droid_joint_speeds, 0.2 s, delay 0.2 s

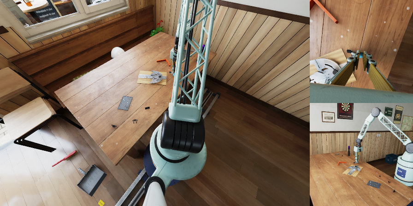R joints 58 48 109 -6 20 32, 419 -654 831, 0 -7 -100, -100 -9 0, 13. Torso joints 155. Base. Head -50 57. Camera 24 156 1571, 35 -42 -84, -77 -64 0

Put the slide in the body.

[-0.23, 0.23, -0.63, 0.18, 1.18, -0.48, 1.00, 0.000, 0.000, 0.000, 0.00, 0.00, 0.00]
